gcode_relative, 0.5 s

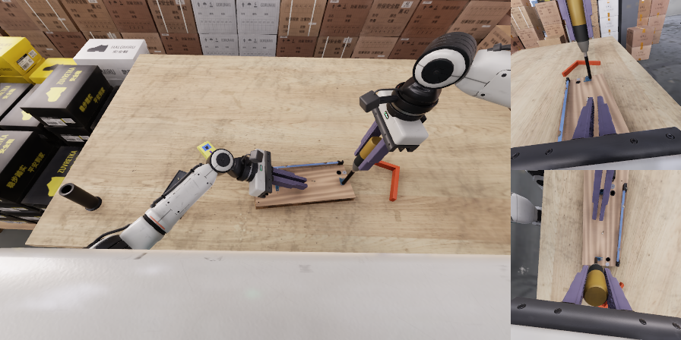R 435 -274 167, 0 0 -100, 100 0 0, 34. L 422 -136 53, 1 -90 -43, -100 0 0, 9. Base. Camera 138 1 596, 52 1 -86, 1 -100 0

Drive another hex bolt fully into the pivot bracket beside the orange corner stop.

T1 G91 G1 X0.6 Y1.2 Z-1.6 A0.0 B0.0 C0.0 S24.3
T2 G91 G1 X0.0 Y0.0 Z0.0 A0.0 B0.0 C0.0 S9.5
